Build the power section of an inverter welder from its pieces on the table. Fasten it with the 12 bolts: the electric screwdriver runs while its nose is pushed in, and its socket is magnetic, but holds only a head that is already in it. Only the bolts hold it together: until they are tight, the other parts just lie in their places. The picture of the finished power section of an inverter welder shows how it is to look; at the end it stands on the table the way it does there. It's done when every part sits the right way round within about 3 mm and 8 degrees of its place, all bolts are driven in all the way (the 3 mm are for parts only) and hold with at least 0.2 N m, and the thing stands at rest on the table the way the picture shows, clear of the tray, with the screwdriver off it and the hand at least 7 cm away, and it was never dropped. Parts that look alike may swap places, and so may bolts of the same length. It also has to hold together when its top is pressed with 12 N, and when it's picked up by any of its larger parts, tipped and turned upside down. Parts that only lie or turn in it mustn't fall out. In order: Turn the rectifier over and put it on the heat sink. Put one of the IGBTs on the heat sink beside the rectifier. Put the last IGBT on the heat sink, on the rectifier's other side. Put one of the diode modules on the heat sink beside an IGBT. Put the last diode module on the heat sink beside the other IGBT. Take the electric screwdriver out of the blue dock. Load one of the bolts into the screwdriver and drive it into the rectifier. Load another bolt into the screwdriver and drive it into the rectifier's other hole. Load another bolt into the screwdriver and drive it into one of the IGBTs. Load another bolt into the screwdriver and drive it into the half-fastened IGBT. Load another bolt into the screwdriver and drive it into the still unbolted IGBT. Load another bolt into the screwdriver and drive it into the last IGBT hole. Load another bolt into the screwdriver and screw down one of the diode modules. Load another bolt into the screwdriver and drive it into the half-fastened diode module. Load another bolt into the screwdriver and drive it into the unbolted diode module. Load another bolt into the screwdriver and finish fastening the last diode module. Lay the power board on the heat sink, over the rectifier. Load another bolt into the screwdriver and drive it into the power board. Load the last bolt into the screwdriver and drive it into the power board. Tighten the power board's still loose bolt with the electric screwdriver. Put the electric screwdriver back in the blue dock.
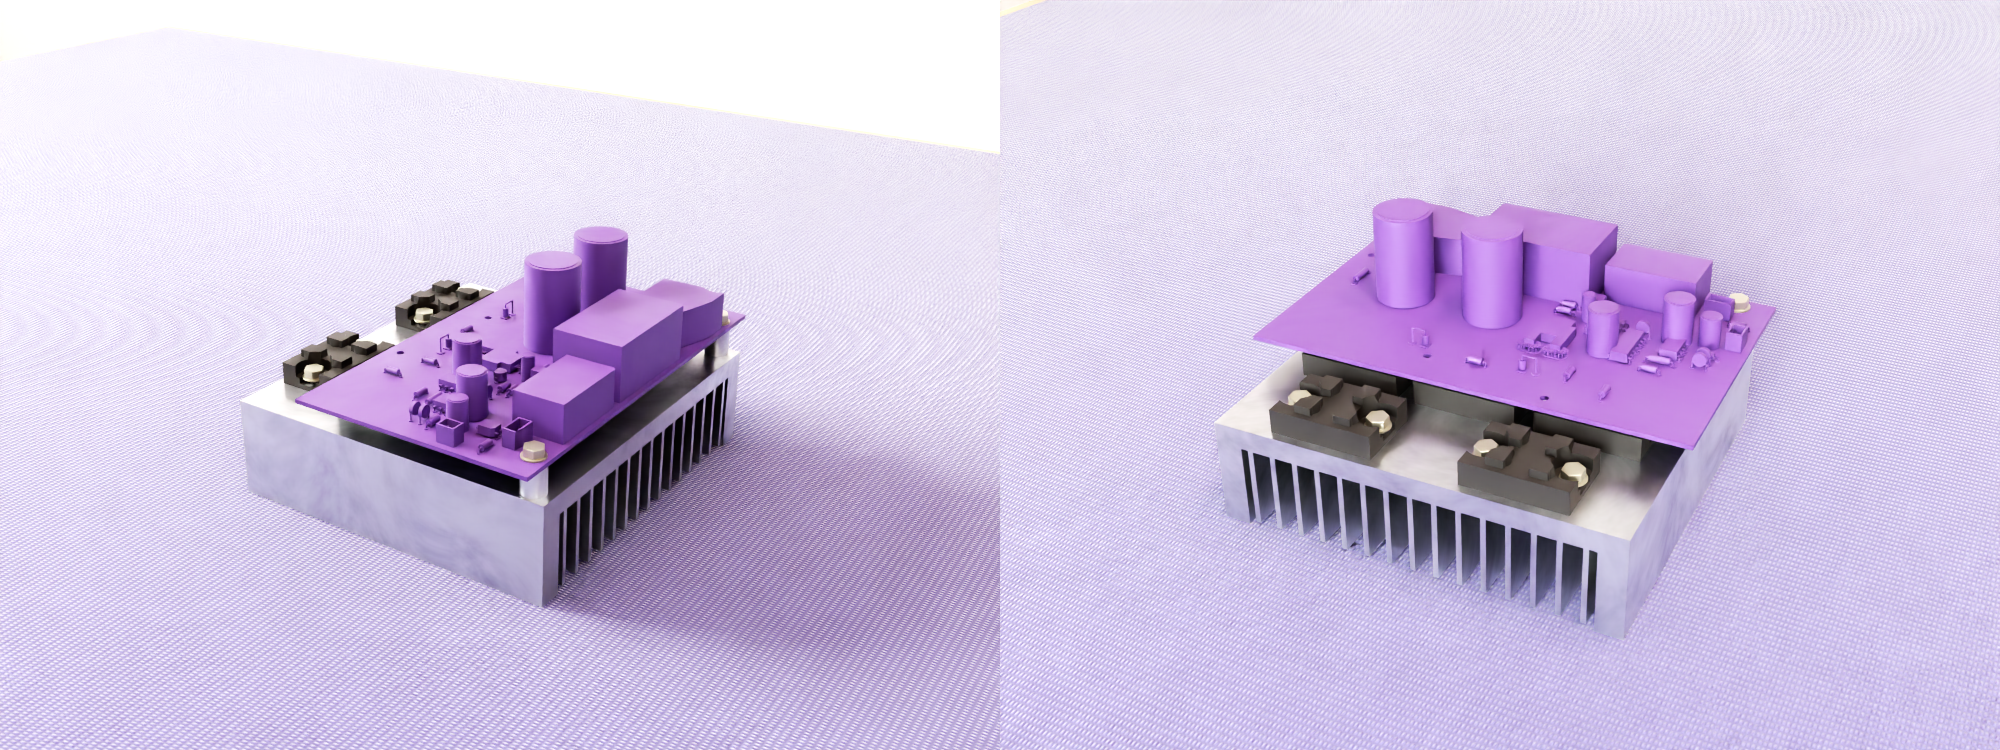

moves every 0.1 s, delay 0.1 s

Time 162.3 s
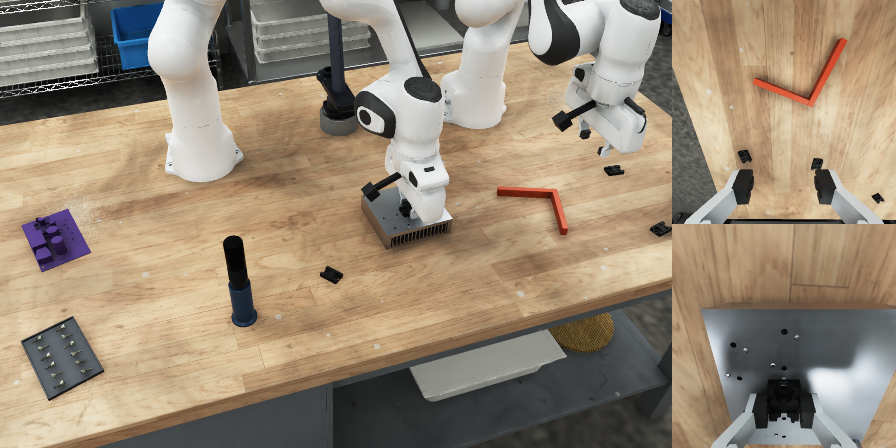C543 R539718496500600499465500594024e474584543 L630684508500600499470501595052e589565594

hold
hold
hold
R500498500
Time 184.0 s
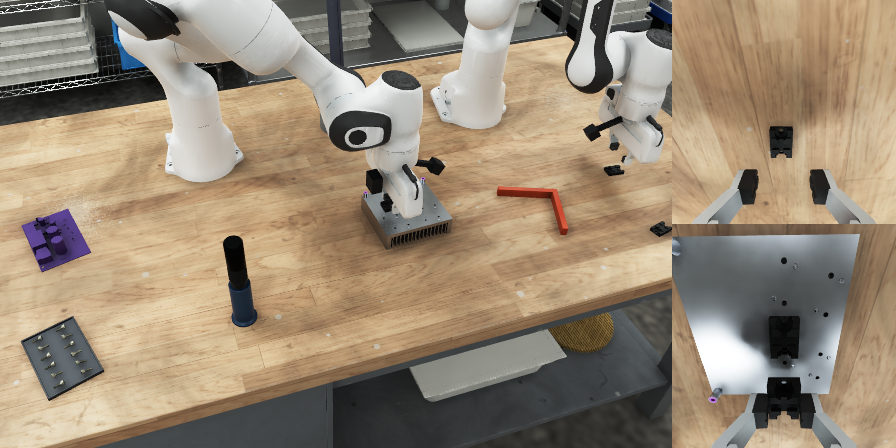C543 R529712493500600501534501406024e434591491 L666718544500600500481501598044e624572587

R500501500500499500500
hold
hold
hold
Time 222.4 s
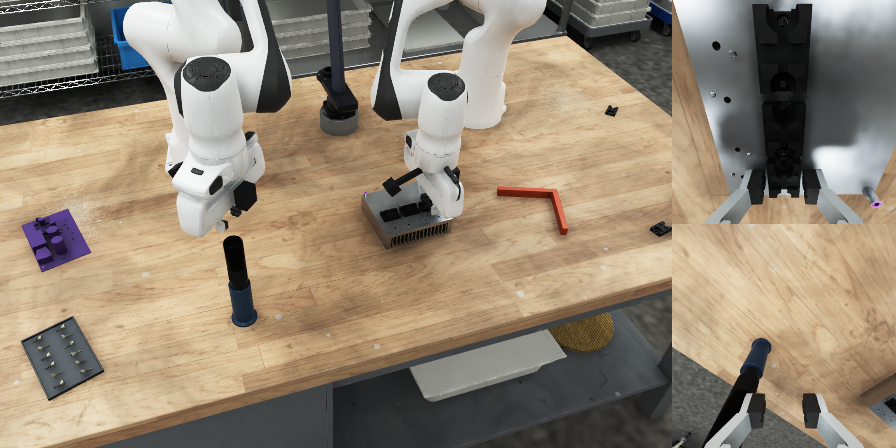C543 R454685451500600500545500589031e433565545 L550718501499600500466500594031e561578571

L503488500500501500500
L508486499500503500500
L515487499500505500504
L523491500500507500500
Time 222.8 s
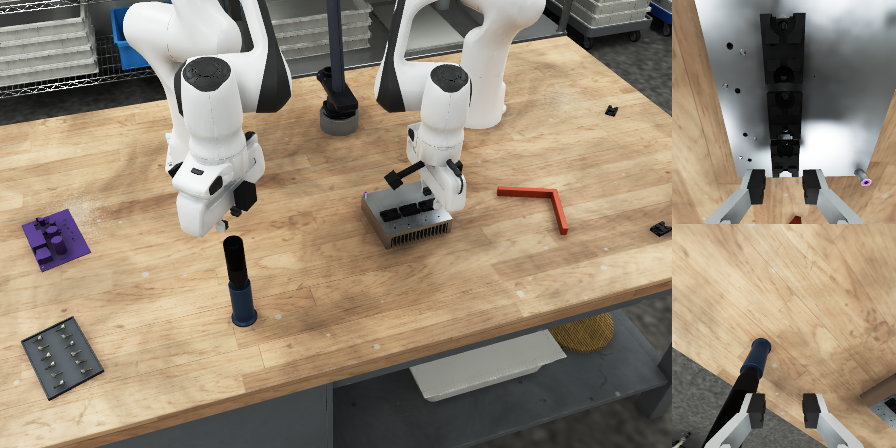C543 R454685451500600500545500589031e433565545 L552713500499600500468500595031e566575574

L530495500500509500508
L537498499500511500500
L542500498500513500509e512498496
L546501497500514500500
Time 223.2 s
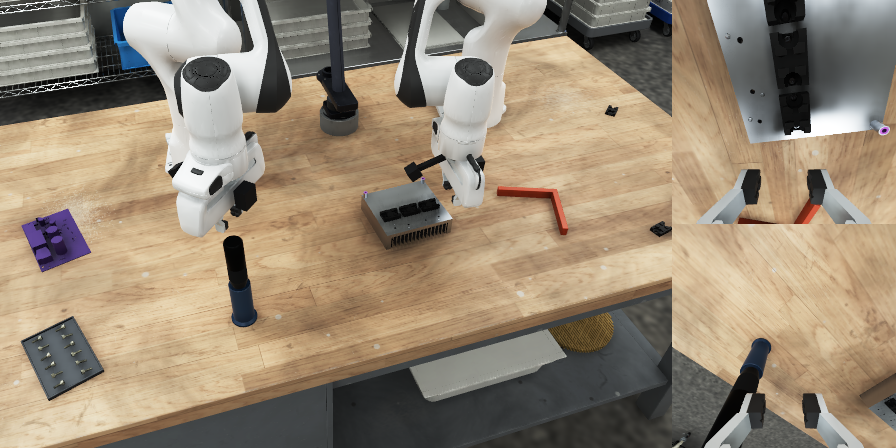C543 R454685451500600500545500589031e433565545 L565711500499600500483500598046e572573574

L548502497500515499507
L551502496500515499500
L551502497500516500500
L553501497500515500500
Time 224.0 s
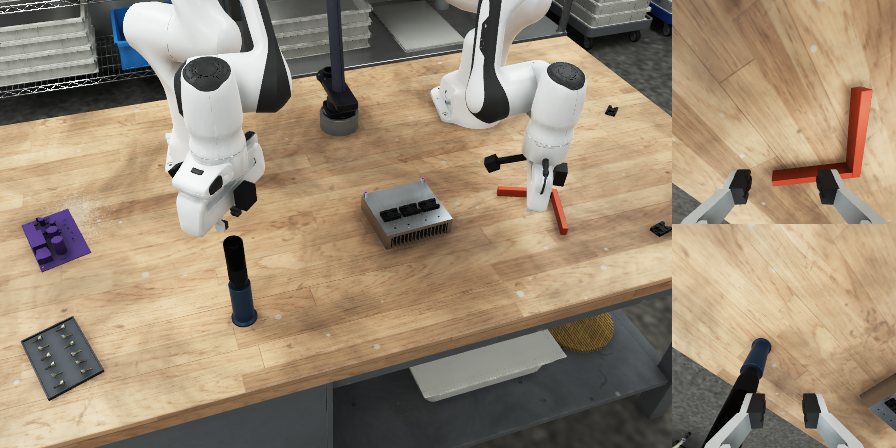C543 R454684451500600500545500589031e433565545 L608712497499600500529500596055e586574567

L549501496500515500500
L551501496499515499497
L552500496499515499500
L551500496500516499500
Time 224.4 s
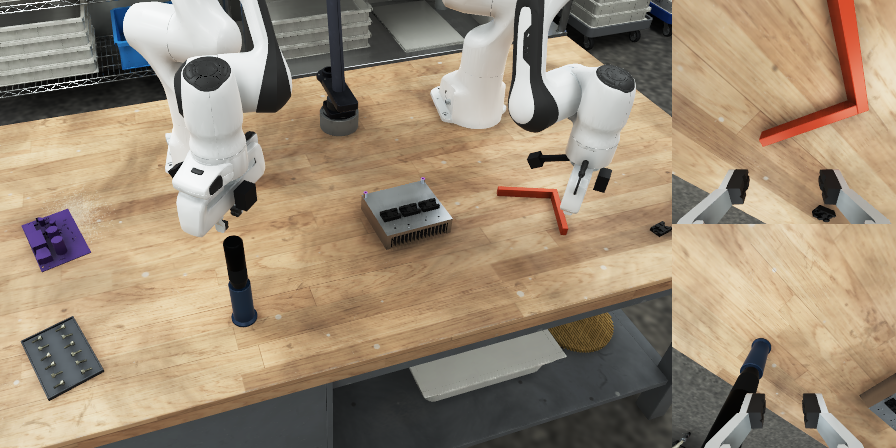C543 R454684451500600500545500589031e433565545 L629712496500600500550500586059e593576562

L551499496500516500500
L550500497500516500500
L550501497499515500500
L551502497499515499500e518511488
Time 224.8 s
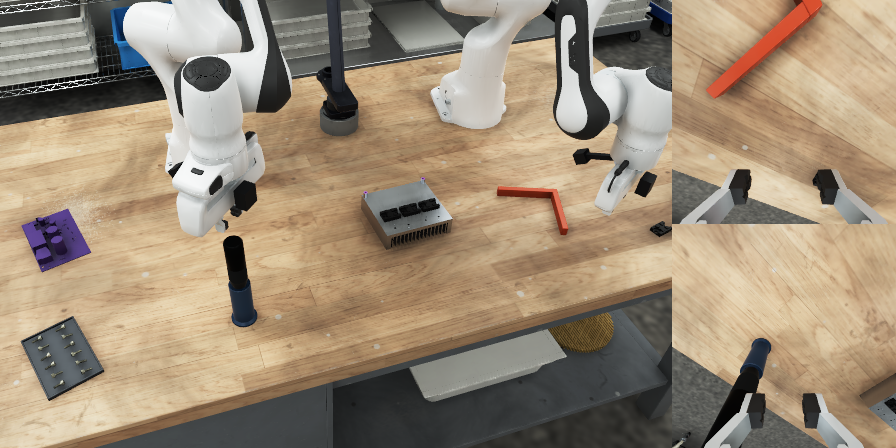C543 R454684451500600500545500589031e433565545 L650712494499600500570500572056e601580558

L549502497500514499500
L542505497500512500500
L534507498499510500500
L524510499499507500500
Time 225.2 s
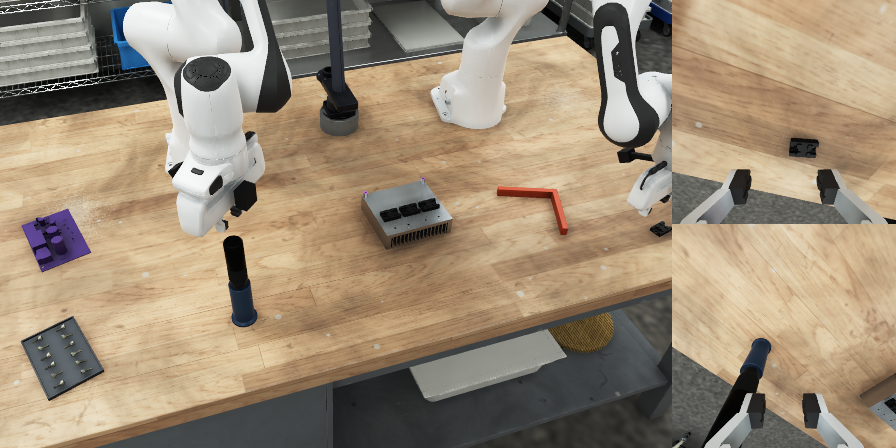C543 R454684451500600500545500589031e433565545 L669713493499600500583500556056e609585553

L514510499499504499500
L506509499
L502506500
L500502500500500500500
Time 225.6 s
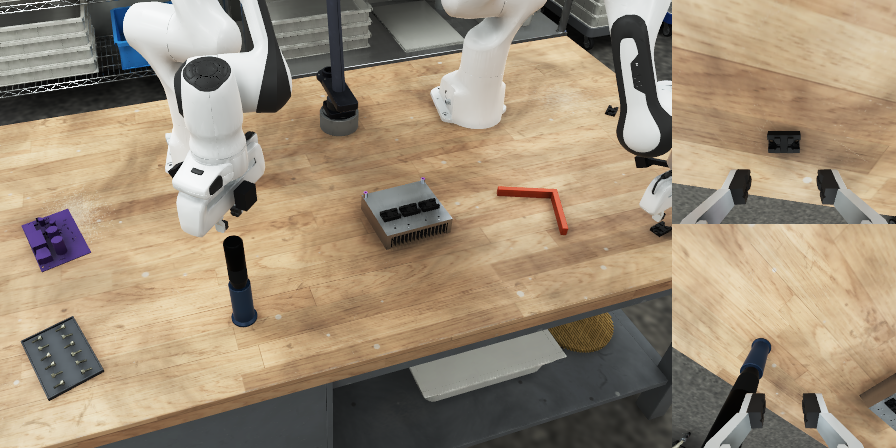C543 R454684451500600500545500589031e433565545 L674717493500600499586500552056e612588551

L500501500
hold
hold
hold
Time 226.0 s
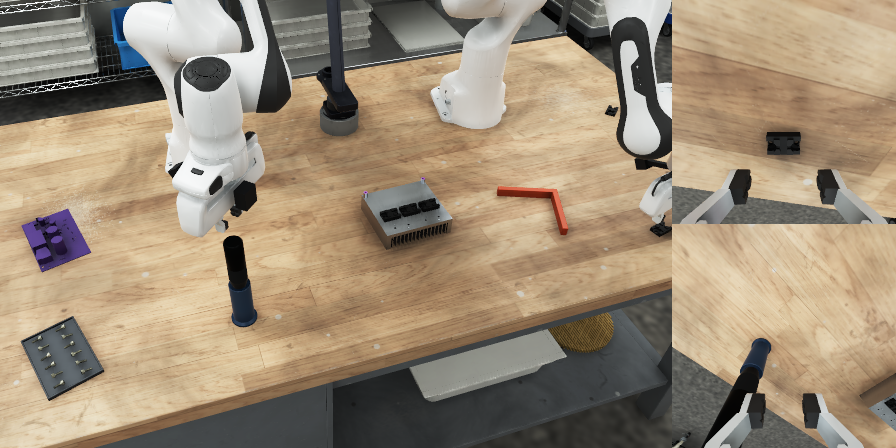C543 R454685451500600500545500589031e433565545 L674718493500600500586500552056e612588551

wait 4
L500500500500500500503
L500503500
L500506500500500500496
L500511501
L500514500500500500494
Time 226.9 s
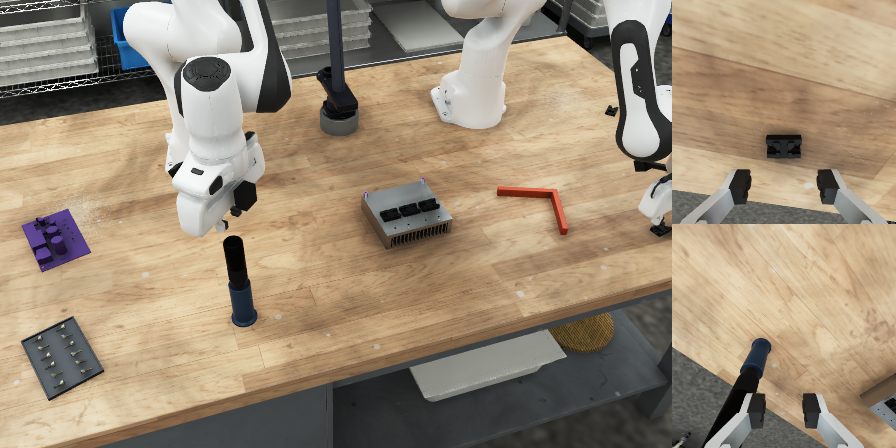C543 R454684451500600500545500589031e433565545 L674720493500600500586500552055e613589550

L500516501
L499516500
L500513500
L500510500
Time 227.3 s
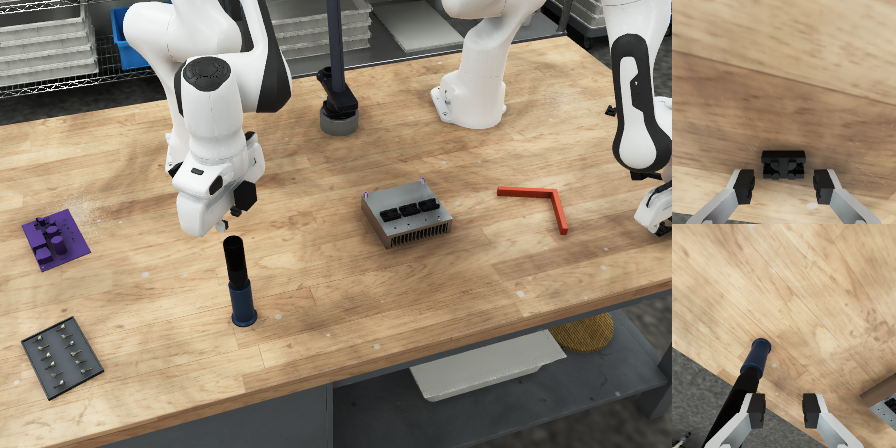C543 R454684451500600500545500589031e433565545 L674726493500600500586500551050e614592547

L501505500
L499503499
hold
hold
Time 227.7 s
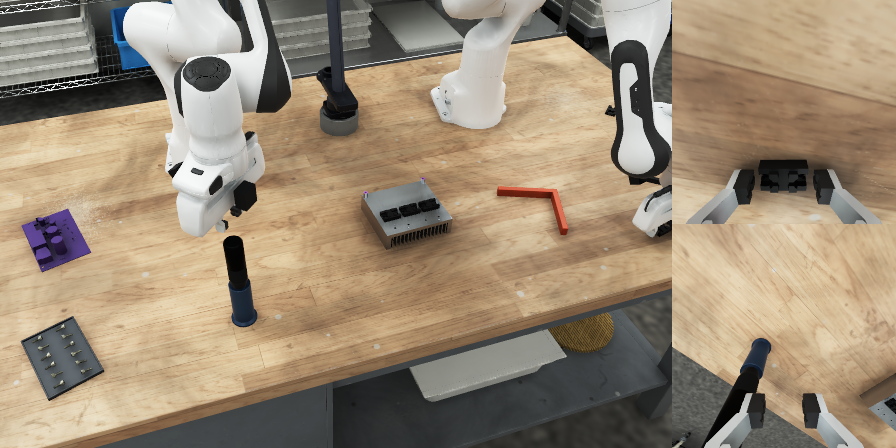C543 R454684451500600500545500589031e433565545 L674728493500600500586500552050e615594546

L500500500500500500460
L500500500500500500460
L500500500500500500460
L500500500500500500462
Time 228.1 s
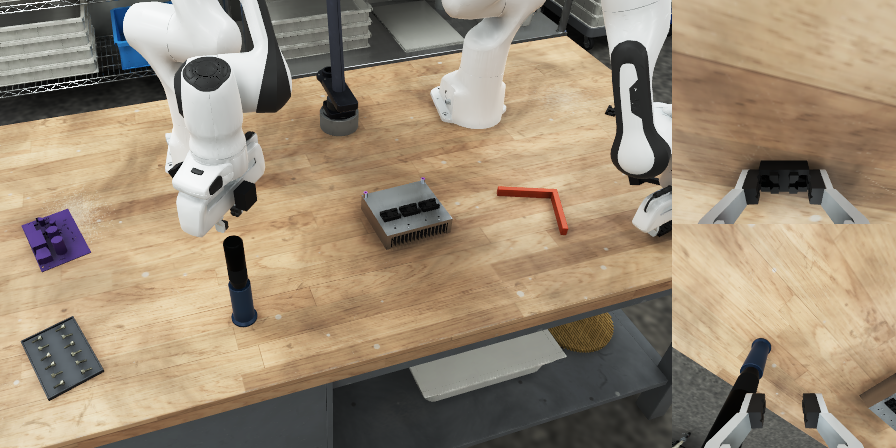C543 R454685451500600500545500589031e433565545 L674728493500600500586500552038e615594546

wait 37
L500498500
L500495500
L500491500
L498486500499500501500
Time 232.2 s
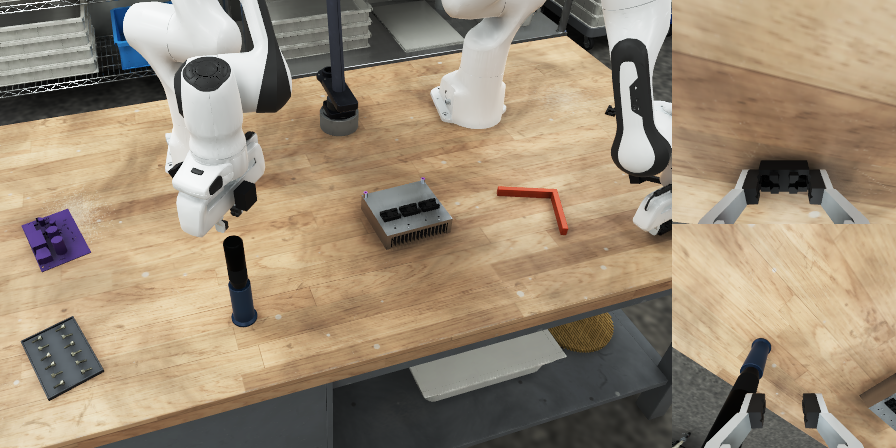C543 R454685451500600500545500589031e433565545 L674726493500600500586500552038e614593547

L493482499498501503500
L488479499496501505500
L480479498492502508500
L473478497489503511500
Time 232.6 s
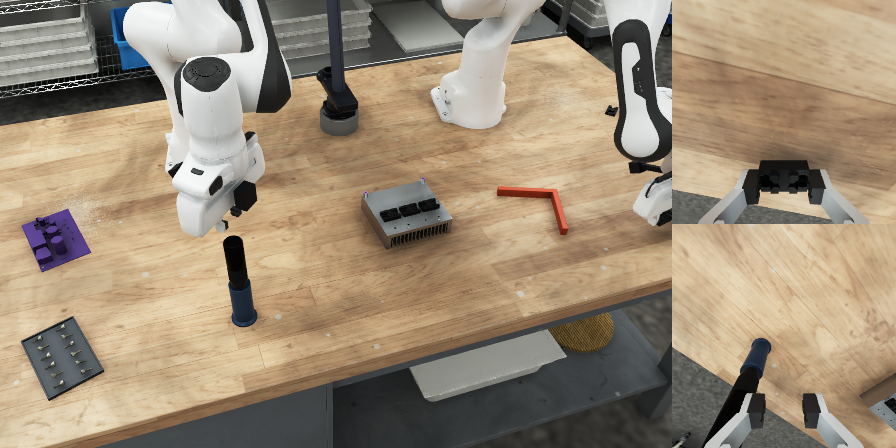C543 R454685451500600500545500589031e433565544 L669718492493600493586509550038e614586554

L465479496486504514500
L459480495483505516500
L456480495481505517500
L454479494480505518500
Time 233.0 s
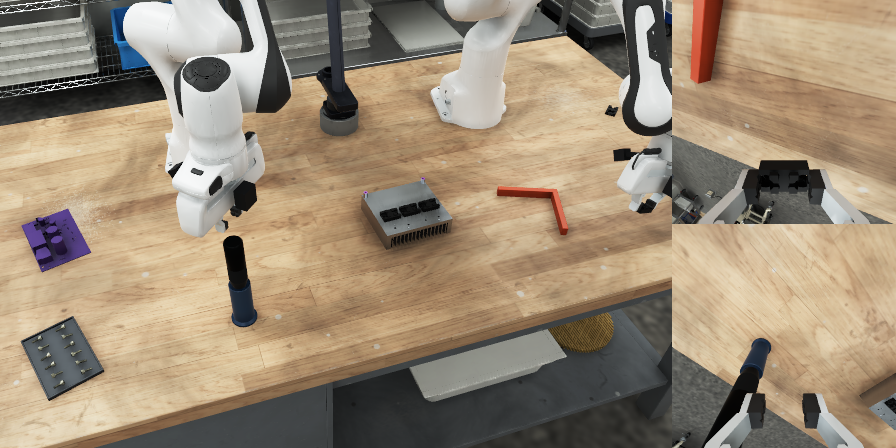C543 R454685451500600500545500589031e433565544 L653710490472592472584537538038e615579564

L452477495479505519500
L451476496478505519500
L451475497478504518500
L452477497479504517500
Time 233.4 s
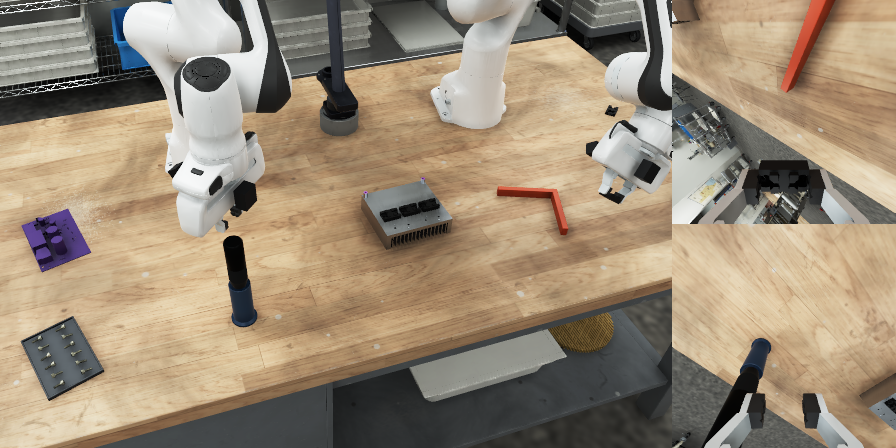C543 R454685451500600500545500589031e433565544 L635701489452573452575563520038e614575571

L459480497481503515500
L466485498484502513500
L476488499488502509500
L484492500492502506500
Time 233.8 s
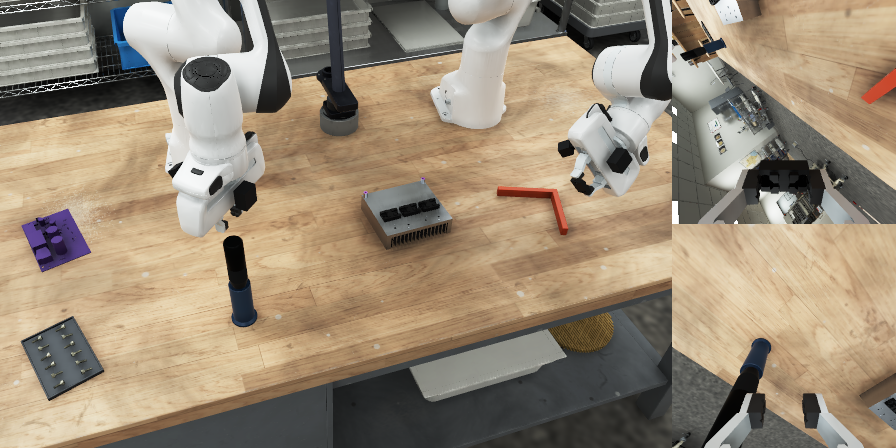C543 R454685451500600500545500589031e433565545 L618693488437547438561579498038e612572575

L492496500496501504500
L497499500
hold
hold
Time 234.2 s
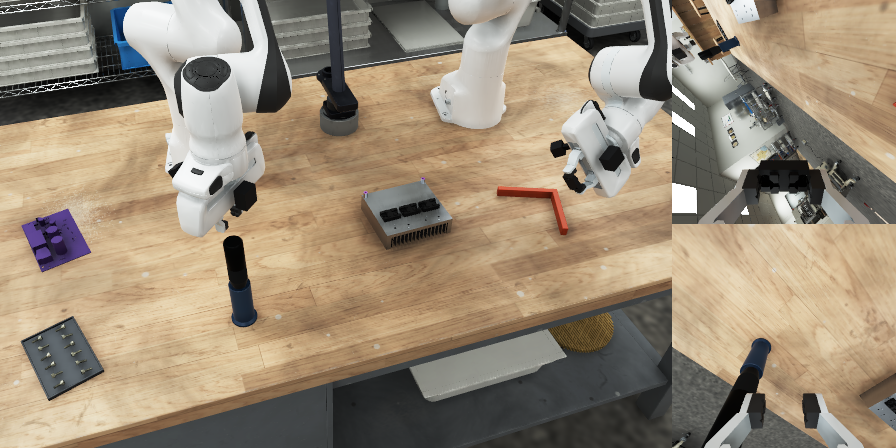C543 R454685451500600500545500589031e433565545 L616692488435542437558581494038e612572575

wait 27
L497501500499501498500
L494502500498502495500
L489503500496505491500
L486503499494508487500
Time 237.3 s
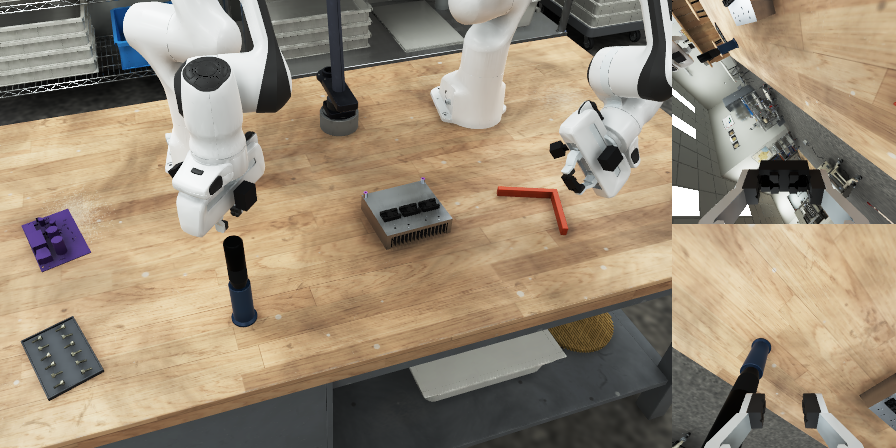C543 R454684451500600500545500589031e433565545 L615693488436544437562578491038e611572575

L480504499492511482500
L476505498491513477500
L472506498490516475500
L470506499490517475500
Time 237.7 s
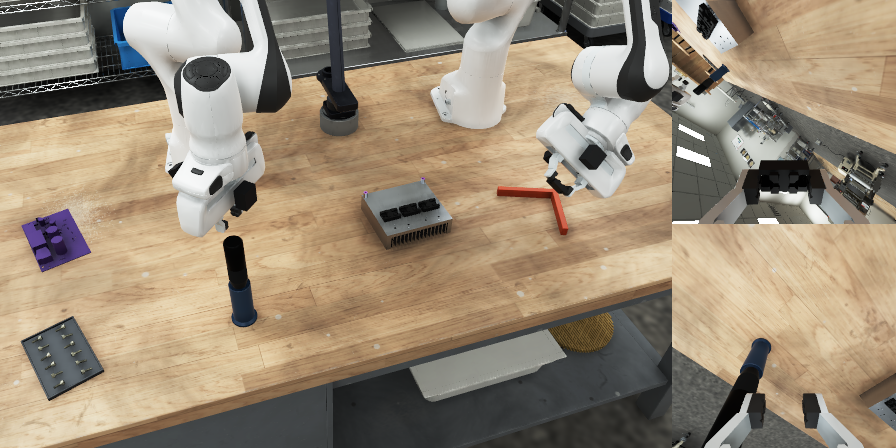C543 R454684451500600500545500589031e433565545 L606695487439554442578556471038e606570576

L470506500490518475500
L470505500491519475500
L470505499492521476500
L471505499492522477500
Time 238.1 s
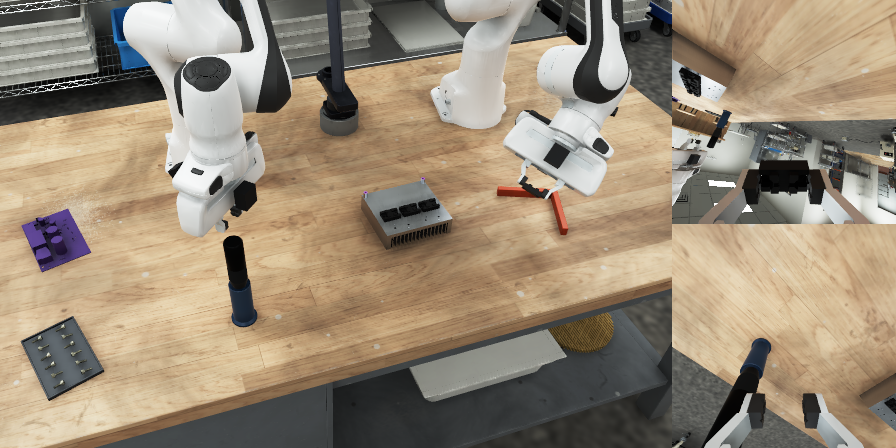C543 R454685451500600500545500589031e433565545 L595697487446566448581524446038e601570576

L471505499493522477500
L471505499494523478500
L470505499494524479500
L471505499495525480500
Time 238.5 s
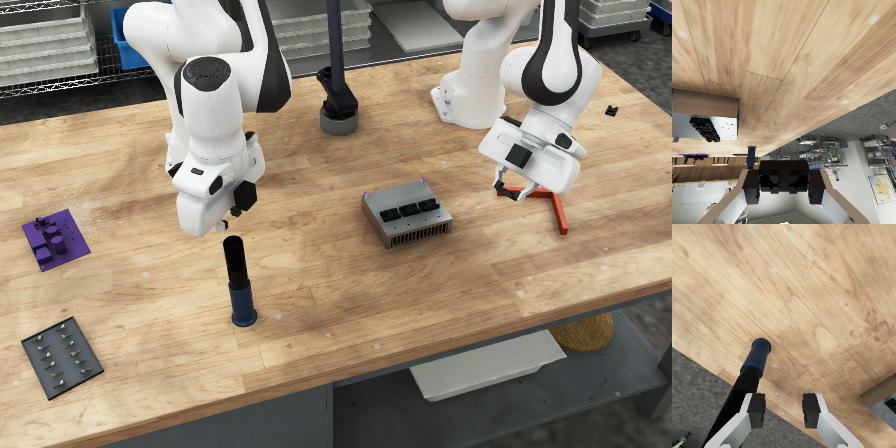C543 R454684451500600500545500589031e433565545 L582699486455579458557489419038e594570573

L470505499495525480500
L471505499496526480500
L471506500497527482500
L472505499497527483500
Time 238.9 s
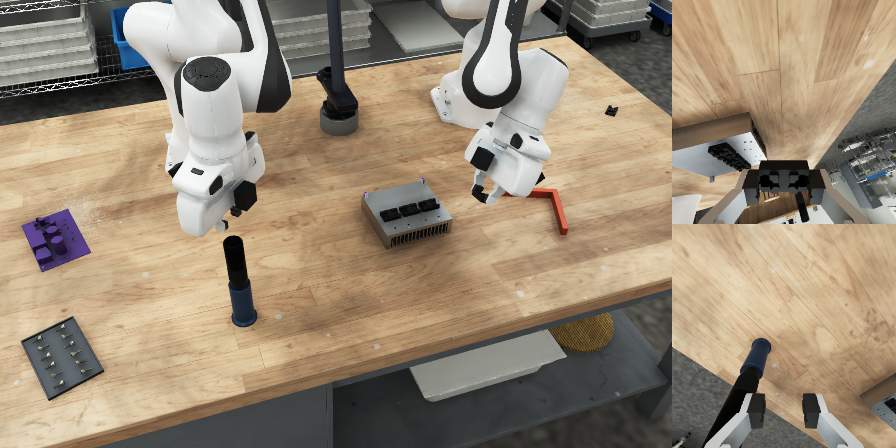C543 R454684451500600500545500589031e433565545 L569701486465588468517473405038e590572570

L472505500498528484500
L471505499499529484500
L471505499500529485500
L470506500500529486500
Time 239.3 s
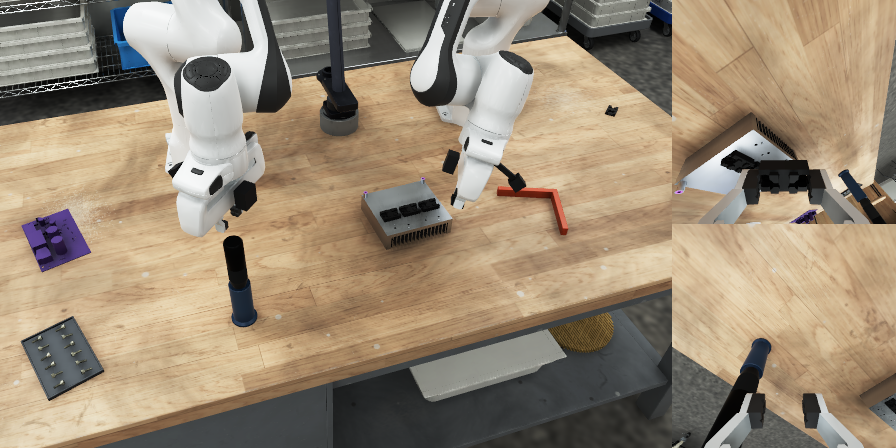C543 R454684451500600500545500589031e433565545 L557703485476595480470473409038e584573568

L471505500501529487500
L472506501503530488500e483506495
L473505500504530489500
L473505501504529490500
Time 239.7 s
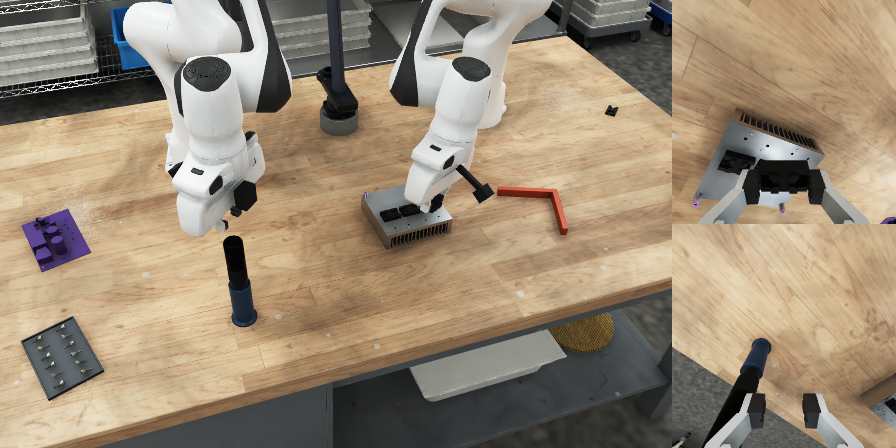C543 R454684451500600500545500589031e433565545 L545706485488599491430485430038e578576566

L476506500504526492500
L480510500504521494500
L486512500503515495500
L490512500502510497500
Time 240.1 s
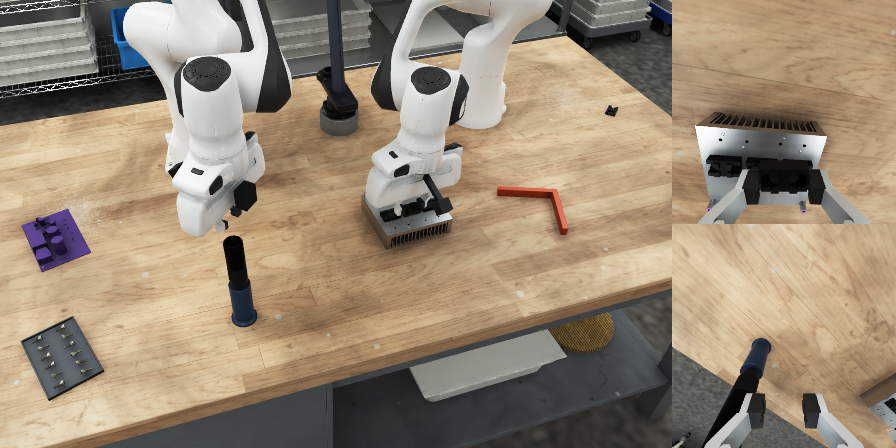C543 R454684451500600500545500589031e433565545 L536709485498600499409497459038e573579561

L495510500501505499500
L499507500
L500504500500500500500
hold
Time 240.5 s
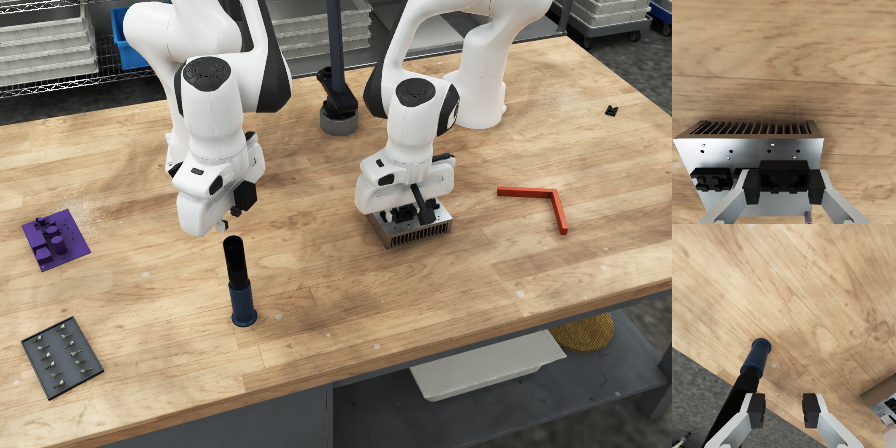C543 R454684451500600500545500589031e433565545 L534713485500600500406500465038e572581559

hold
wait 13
L500501500
L501502499
L501505499
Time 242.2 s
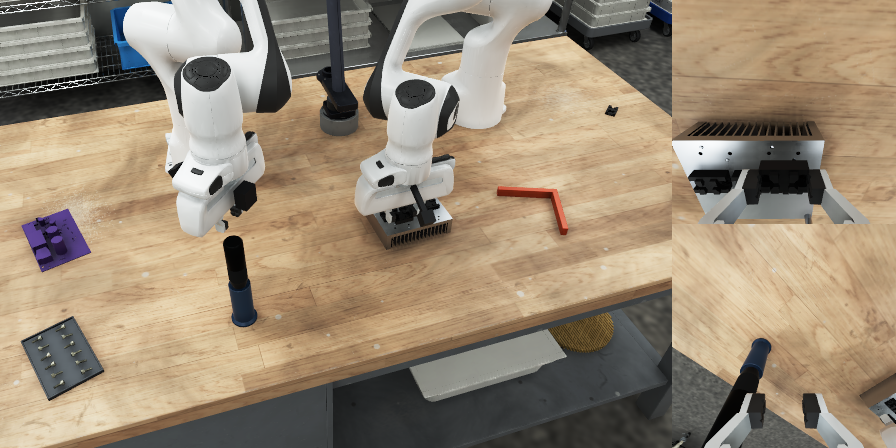C543 R454685451500600500545500589031e433565545 L534713485500600501406500465038e572582559

L501509499499501500500
L500510500
L500508500
L500504500
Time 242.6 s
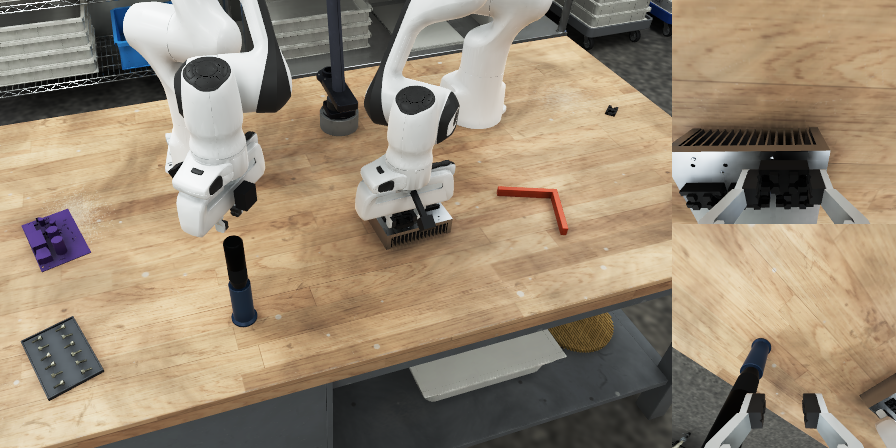C543 R454684451500600500545500589031e433565545 L534717485500600500406500466038e571583557

L500503500
L499503500
L499503500
L500502500
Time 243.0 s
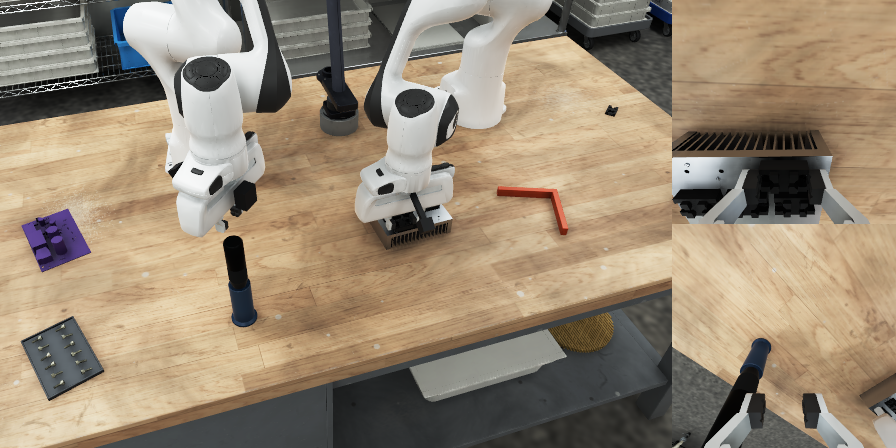C543 R454684451500600500545500589031e433565545 L534718485500600500406500466038e571584556

hold
hold
hold
hold
hold
hold
hold
hold
hold
hold
hold
hold
hold
hold
hold
hold
hold
hold
hold
hold
hold
hold
hold
hold
hold
hold
hold
L500502500
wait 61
L500502500500500500515
L500502500500500500506
hold
hold
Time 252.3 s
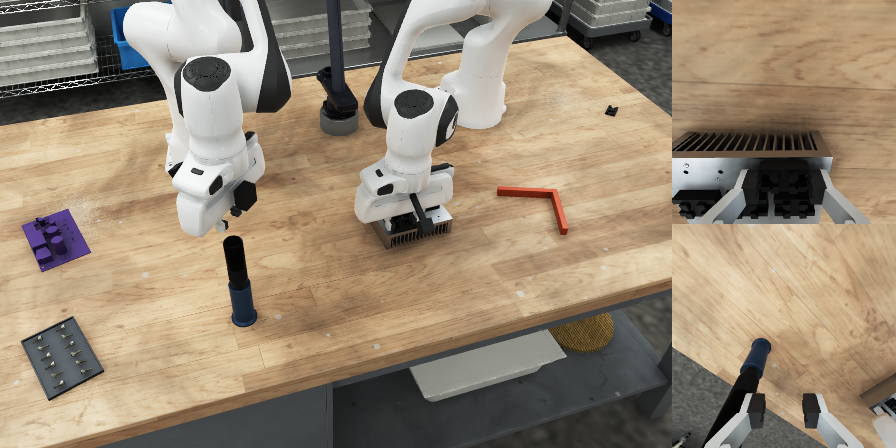C543 R454684451500600500545500589031e433565545 L534718485500600500406500466043e571584556

L500499499
L500496499
L500493500
L501490501
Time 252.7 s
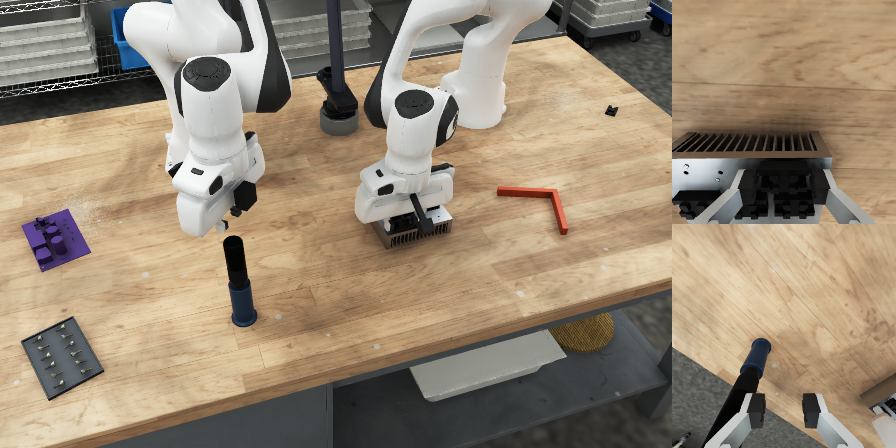C543 R454685451500600500545500589031e433565545 L534718485500600500406500466044e571584556

L504487501501499501500
L509485503501499502500
L516486506502498504504
L523489509503497506500
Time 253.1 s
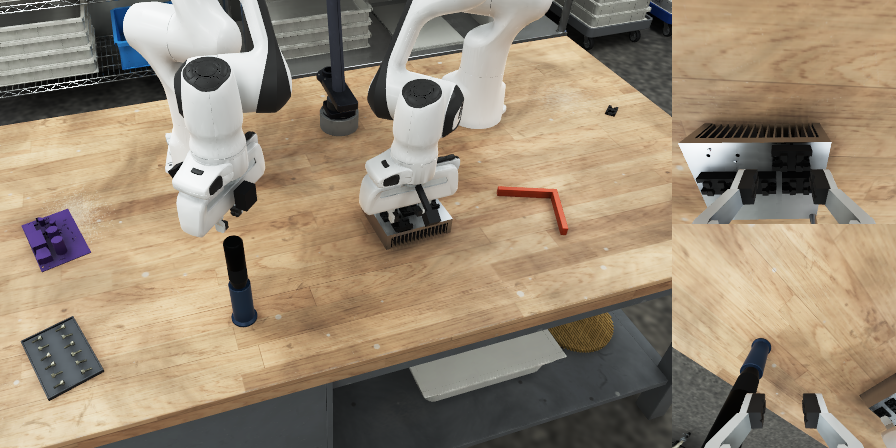C543 R454685451500600500545500589031e433565545 L537712486497600501407497464044e575580560

L531491511504496508505e518488511
L537493513504496509500
L541495516505496510505
L543495517506495510500
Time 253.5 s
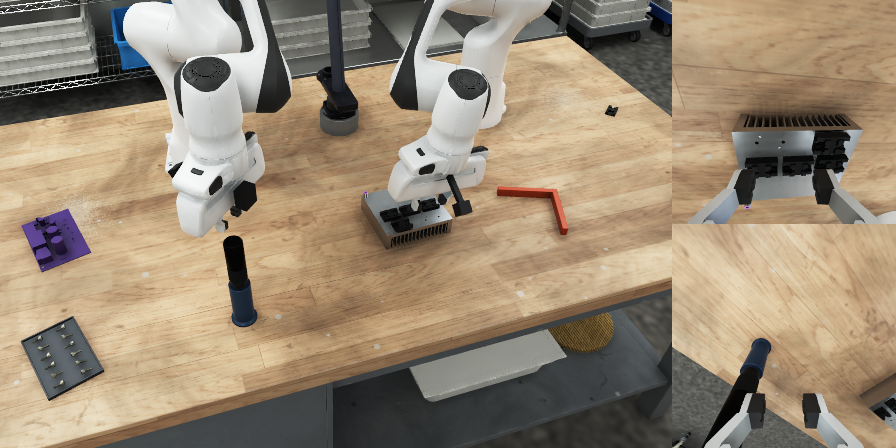C543 R454685451500600500545500589031e433565545 L552709492484599506410488459054e584575565

L545494517507495511500
L547493517507495511500
L549493517508494511500
L548493516508494511500
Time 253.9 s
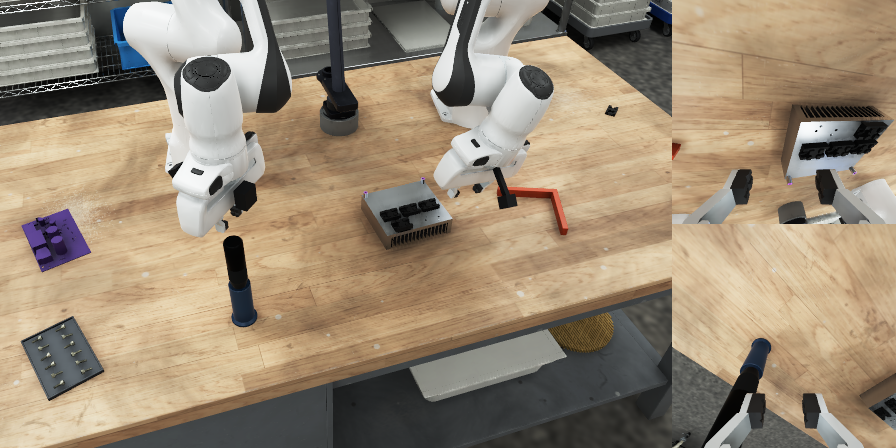C543 R454685451500600500545500589031e433565545 L569706498470595511415479452054e590572570

L549493516508495511505
L549492517508495511500
L549491517508495511500
L548491517509495511500
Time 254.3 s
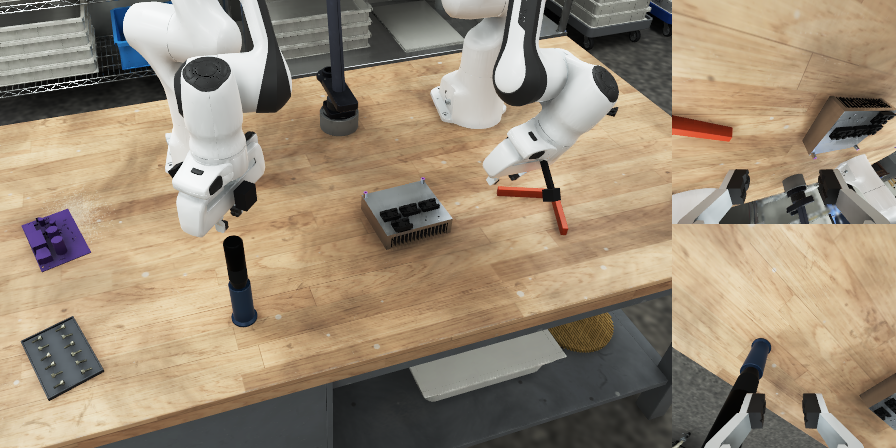C543 R454685451500600500545500589031e433565545 L591703506453586518424470442059e599570574

L548492517509496510500
L549493518509496509500
L550495518508496508500
L550497517506496505503
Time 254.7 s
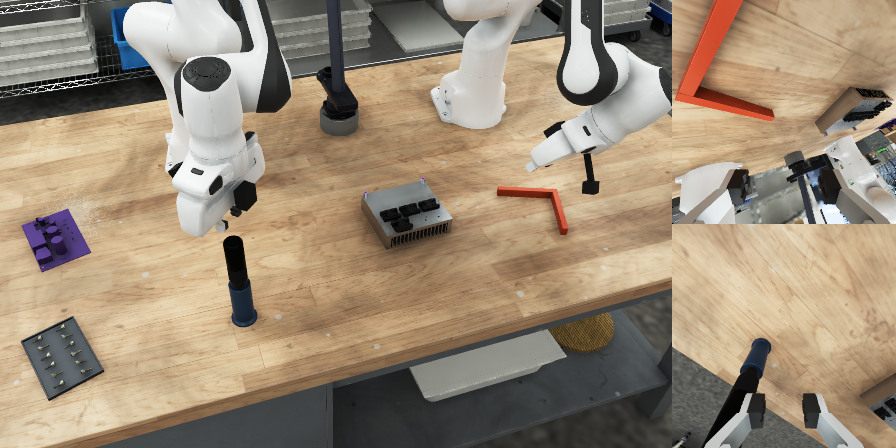C543 R454684451500600500545500589031e433565545 L611699513440577524432467434059e607571574

L549500518504496500500
L549502519503496496500
L549505522501496493494
L549506525500497490500
